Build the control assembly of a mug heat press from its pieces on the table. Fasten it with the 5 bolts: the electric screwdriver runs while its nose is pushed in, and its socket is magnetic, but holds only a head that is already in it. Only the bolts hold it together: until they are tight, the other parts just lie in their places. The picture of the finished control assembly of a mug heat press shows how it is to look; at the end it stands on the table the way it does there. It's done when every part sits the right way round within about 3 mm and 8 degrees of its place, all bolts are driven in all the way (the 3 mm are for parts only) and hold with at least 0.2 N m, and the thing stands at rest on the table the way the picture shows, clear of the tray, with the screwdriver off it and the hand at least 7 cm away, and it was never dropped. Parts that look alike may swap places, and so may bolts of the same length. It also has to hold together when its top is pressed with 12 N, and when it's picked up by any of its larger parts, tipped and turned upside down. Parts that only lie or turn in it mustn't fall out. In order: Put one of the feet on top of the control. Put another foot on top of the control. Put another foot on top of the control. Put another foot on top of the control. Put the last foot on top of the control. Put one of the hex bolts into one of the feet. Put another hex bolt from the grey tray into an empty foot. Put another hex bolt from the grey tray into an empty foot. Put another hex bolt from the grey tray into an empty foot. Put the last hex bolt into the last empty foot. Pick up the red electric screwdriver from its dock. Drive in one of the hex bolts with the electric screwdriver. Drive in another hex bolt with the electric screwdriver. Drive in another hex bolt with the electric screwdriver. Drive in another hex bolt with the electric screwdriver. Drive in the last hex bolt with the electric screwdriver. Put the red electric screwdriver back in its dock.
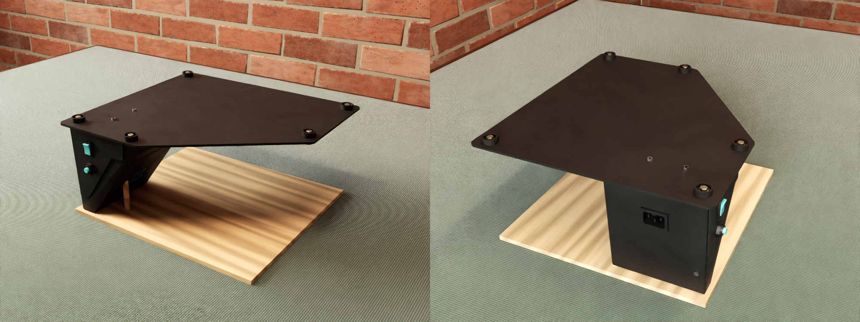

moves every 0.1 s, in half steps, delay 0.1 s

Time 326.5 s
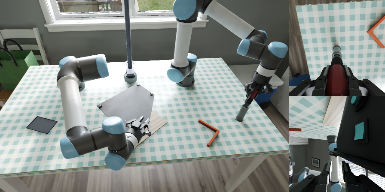C543 R499677399540523589409498541024 L648670437500600501400500497033

R431474503489500504500 L500442500
R419478500487500505500 L503442499
R415480500483500508505 L503442499
R415482500483498508500 L501444498
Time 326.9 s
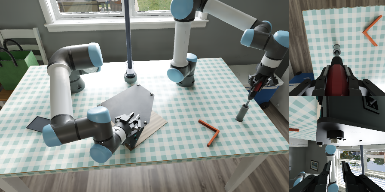C543 R485671400539531587409498542024 L648657437500600501400500497033

R415480500483498508500 L499442497
R413482499483500508500 L489444495
R412482501482500507500 L475450493
R412484501483498508500 L446464488
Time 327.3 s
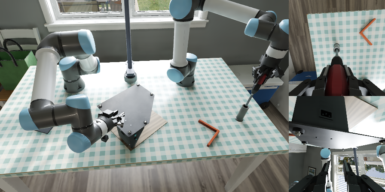C543 R466667400537543582409498542029 L648645437500600501400500497033

R412482501483498508500 L420476478
R412482501483498508500 L405486474
R412480501483498508500 L400490474
R413480499483498508500 L396492472
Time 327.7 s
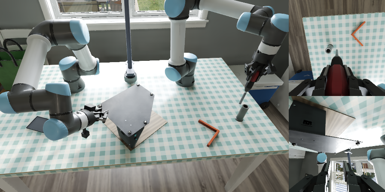C543 R447663400535554577409499542029 L632639433500600501400501497033

R415478500483498508500 L396494472
R415480500483498508500 L396494472
R412480501483500508500 L396492472
R412482501483500508500 L396490472
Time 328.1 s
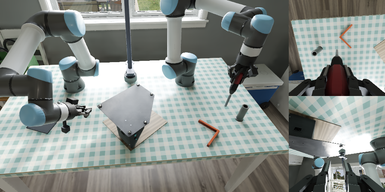C543 R427659400532565570409499542029 L609638427501600501400501497033

R412480501483498508500 L396490472
R410480500483498508500 L396490472
R413480499483498508500 L398492473
R419484500485498509500 L399492471
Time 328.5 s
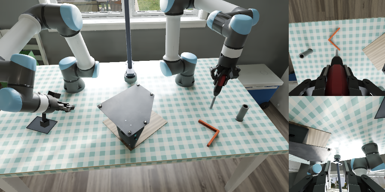C543 R408655400528574561409500542029 L586637421501600501400501497033

R428486499488498508500 L399492471
R442488499491500505500 L398492473
R455488498494500504500 L398492473
R468492499 L396492472
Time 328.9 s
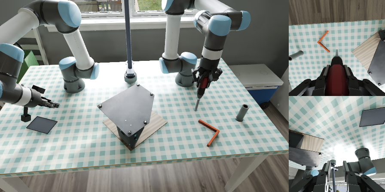C543 R392652400525581554409500542029 L564635415501600501400501497033

R476494500 L398494473
R484498502 L397494471
R491498500 L397494471
R496498500 L396492472
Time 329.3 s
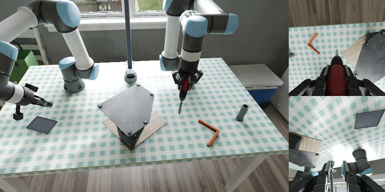C543 R386650400524581553409499542029 L541634409501600501400501497033

L398494473
L401494472
L403494471
L419494476
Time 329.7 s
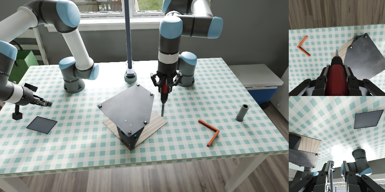C543 R386650400523581553409499542029 L519633403501600501400501497033

L435496483
R500500500498500499500 L453496488
L469496491
L481496494
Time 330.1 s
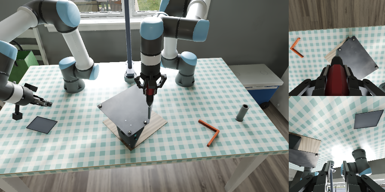C543 R386650400523582553409499542029 L504632399501600501400501497033

L489498495
hold
hold
hold
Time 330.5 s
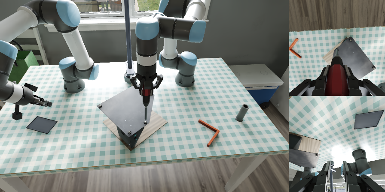C543 R386650400524582552409499542029 L501632398500600501400501497033

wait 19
L502504505499500502500
L503508508
L503508508497500503500
L503508508
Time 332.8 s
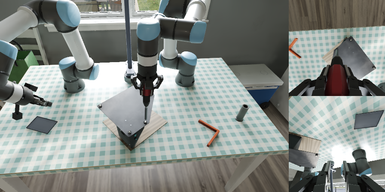C543 R386650400524582552409500542029 L501633399500600500400500497033

L503508508498500504500
L505508509498500504500
L505508509
L503510508499500502500
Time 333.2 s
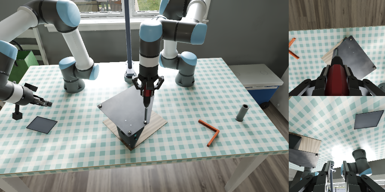C543 R386650400524582552409500542029 L502635401497600499400497497033

L500510504
L500506500
hold
hold
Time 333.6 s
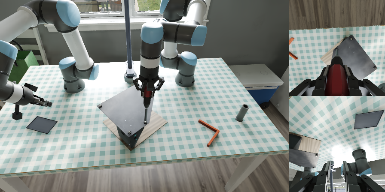C543 R386650400524582552409500542029 L502638402496600498400496497033

hold
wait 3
L500500500
L500504500
L500508500
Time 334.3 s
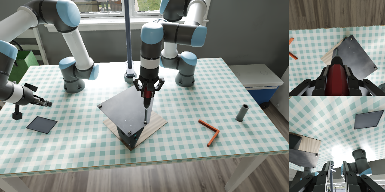C543 R386650400524582552409499542029 L502638402496600498400496497033

L500510500
L500510500
L500508500
L502508501
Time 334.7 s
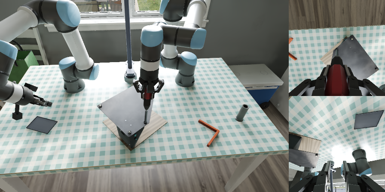C543 R386650400524582552409500542029 L502641402496600498400496497033

L502510501
hold
hold
L500508500
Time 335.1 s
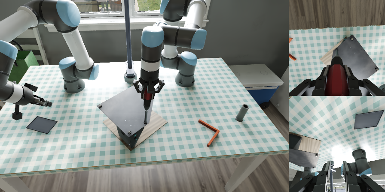C543 R386650400524582552409500542029 L502641402496600498400496497033

hold
hold
L500508500
hold
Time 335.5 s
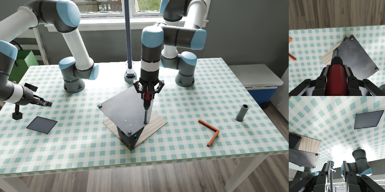C543 R386650400524582552409500542029 L502641402496600498400496497033

L498504499
L496502500500500496500
L494504499
L496504498502500496500
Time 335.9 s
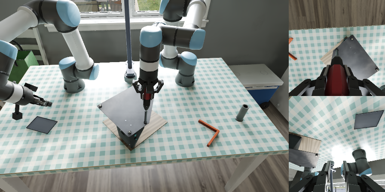C543 R386650400524582552409499542029 L501641402498600498400498497033

L496504498
L496506498501500498500
L496504498502500496500
L496504498
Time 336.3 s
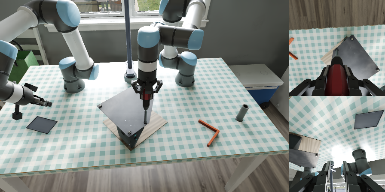C543 R386650400524582552409499542029 L501641401499600499400499497033

L497506501
L499508502
L500508500
hold
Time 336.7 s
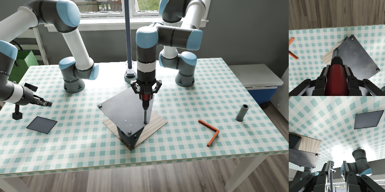C543 R386650400524582552409499542029 L500641401500600499400500497033

L500508500
hold
hold
L500508500
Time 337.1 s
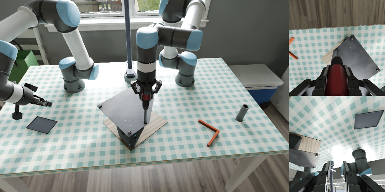C543 R386650400524582552409500542029 L500641401500600500400500497033

hold
L500508500
hold
L499508502
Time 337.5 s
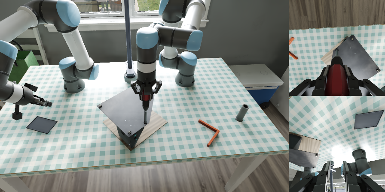C543 R386650400524582552409500542029 L500642401500600500400500497033

hold
L500508500
L500508500
hold
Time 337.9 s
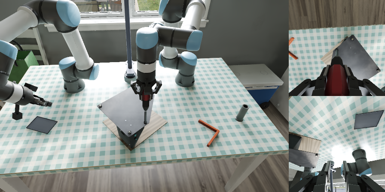C543 R386650400524582552409500542029 L500642401500600500400500497033

hold
L500508500
hold
L500508500
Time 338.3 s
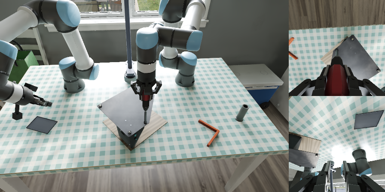C543 R386650400524582552409500542029 L500642401500600500400500497033

hold
L500508500
hold
L500510500
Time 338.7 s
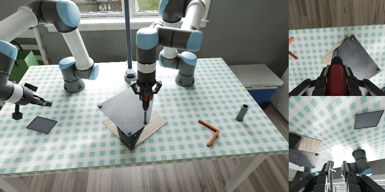C543 R386650400524582552409500542029 L500642401500600500400500497033

hold
hold
hold
hold
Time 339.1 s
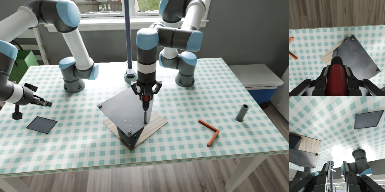C543 R386650400524582552409500542029 L500642401500600500400500496033

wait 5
L499510502
hold
L500508500
hold
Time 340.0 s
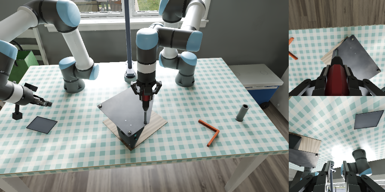C543 R386650400524582552409500542029 L500643401500600499400500497033

hold
L499510502
hold
hold
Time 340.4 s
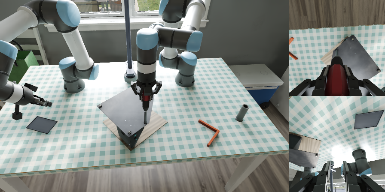C543 R386650400524582552409500542029 L500643401500600499400500497033

L500510500
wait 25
L500508500
L500494500
L498478499
L485470489
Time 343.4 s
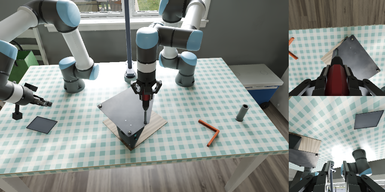C543 R386650400524582552409499542029 L500641401500600500400500497033

L468462473
L450468454
L439478441
L440486443503500499500
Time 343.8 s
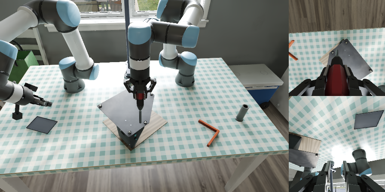C543 R386650400523582552409499542029 L492634394500600500400500497033

R498500499 L452488455
L464490467
R500500500 L475492478
L485494485
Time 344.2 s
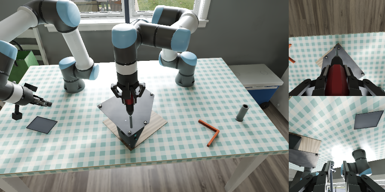C543 R385650400524582552409499542029 L482632385501600501400501497033

L491496490
hold
hold
hold
hold
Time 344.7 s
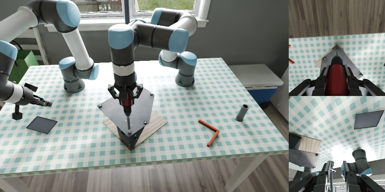C543 R386650400524582552409499542029 L481632383501600501400501497033

L500498500
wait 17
L501500498502500501500
L503506497504500502500
L504510495506500502500
L504508495506500502500
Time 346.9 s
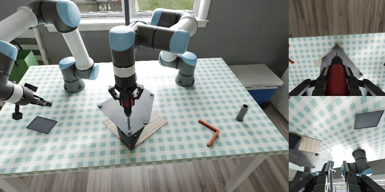C543 R386650400524582552409499542029 L481633382500600502400500497033

L504508495506500502500
L502508494506500502500
L502508494506500502500
L504508495506500502500
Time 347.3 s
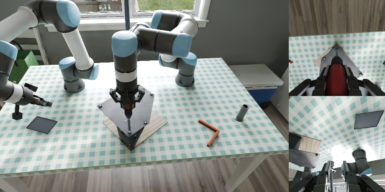C543 R386650400524582552409499542029 L482635381498600507400498497033

L503508497
L501508498501500503500
L500504500
hold
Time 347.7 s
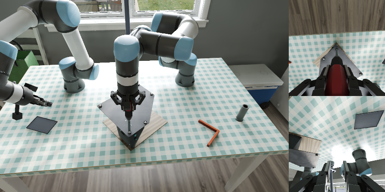C543 R386650400524582552409499542029 L482638381496600509400497497033

hold
L500498500
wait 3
L501498503
hold
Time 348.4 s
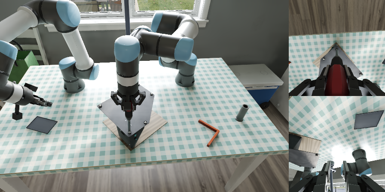C543 R386650400524582552409499542029 L482638381496600509400497497033

hold
L500502500
hold
L500500500
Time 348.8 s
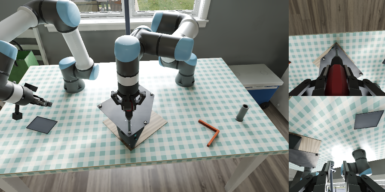C543 R386650400524582552409499542029 L482638381496600509400497497033

hold
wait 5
L500502500
L500508500
L500510500
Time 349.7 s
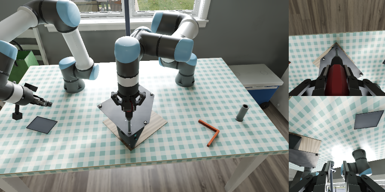C543 R386650400524582552409499542029 L482639381496600509400497497033

L500508500
L499508502
L500510500
L500508500
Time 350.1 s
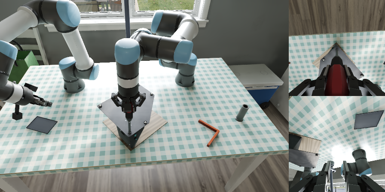C543 R386650400524582552409500542029 L483640381497600508400497497033

hold
L499508502
L500506500
L500506500
